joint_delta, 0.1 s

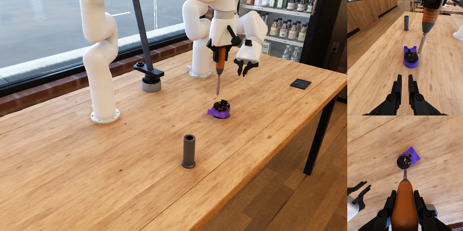R joints 31 3 18 108 -1 69 72, 383 41 263, 1 1 -100, -38 -93 -1, 34. L joints -9 -12 2 157 76 62 -138, 404 201 157, 22 -83 -51, -97 -26 1, 13. Camera 1011 -902 645, -59 62 -51, 73 69 0

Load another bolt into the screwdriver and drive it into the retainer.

R500504500509497486502466
